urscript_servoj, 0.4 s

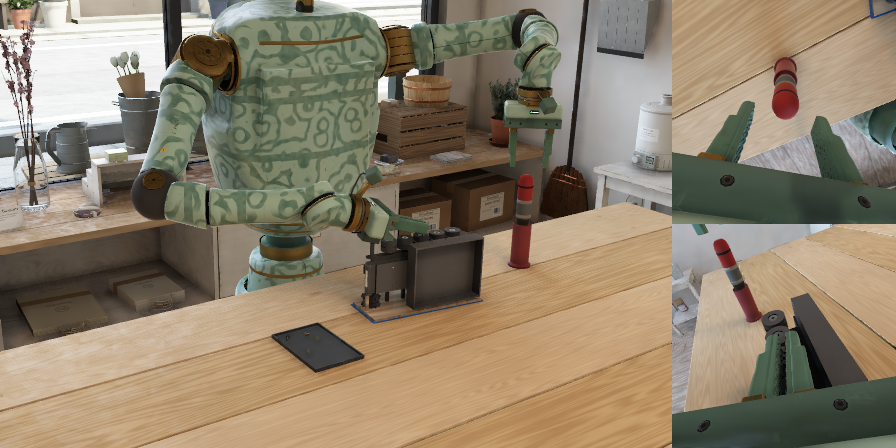R joints 49 39 -66 107 99 -26 144, 472 13 149, 26 93 -28, 96 -27 -2, 6. L joints 120 63 -111 113 129 -102 39, 450 315 231, 0 1 -100, -65 -76 -1, 56. Torso joints 296. Base. Camera 1655 -979 680, -78 53 -32, 56 83 1
servoj([0.8566, 0.6763, -1.1483, 1.8626, 1.7365, -0.4496, 2.5214]) # right
rq_move(241) # right
servoj([2.0863, 1.0934, -1.9359, 1.9646, 2.2555, -1.7749, 0.6843]) # left
rq_move(126) # left
set_torso([0.296])
set_base([0.000, 0.000, 0.0000])

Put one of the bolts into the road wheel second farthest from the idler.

servoj([0.8680, 0.6966, -1.1448, 1.8816, 1.7595, -0.4636, 2.5244]) # right
rq_move(255) # right
set_base([0.000, 0.000, -0.0001])
